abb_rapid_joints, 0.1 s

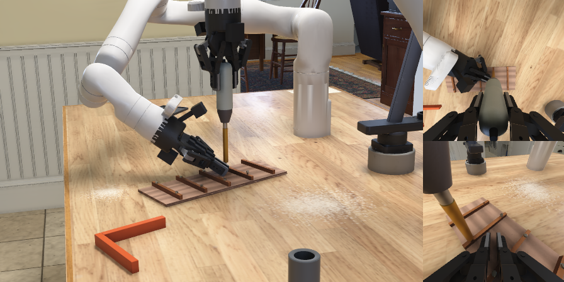R joints -2 79 -48 70 8 83 126, 385 -48 31, -77 28 -57, 34 94 0, 10. L joints 40 33 -22 82 13 67 6, 357 -77 214, 0 -1 -100, -94 -35 0, 36. Camera 678 1230 450, -21 -94 -27, -97 22 -3
T_ROB_R: MoveAbsJ [-2.2,78.7,-48.2,69.9,7.8,82.6,125.8], vmax, fine, tool0;
T_ROB_R: g_MoveTo 10.0;
T_ROB_L: MoveAbsJ [40.2,32.6,-22.1,82.4,12.5,67.2,5.9], vmax, fine, tool0;
T_ROB_L: g_MoveTo 35.6;

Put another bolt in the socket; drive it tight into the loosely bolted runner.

T_ROB_R: MoveAbsJ [-2.2,78.9,-48.0,70.1,8.1,82.0,125.8], vmax, fine, tool0;
T_ROB_L: MoveAbsJ [40.3,32.7,-22.0,82.3,12.5,67.3,5.8], vmax, fine, tool0;
T_ROB_L: g_MoveTo 25.8;
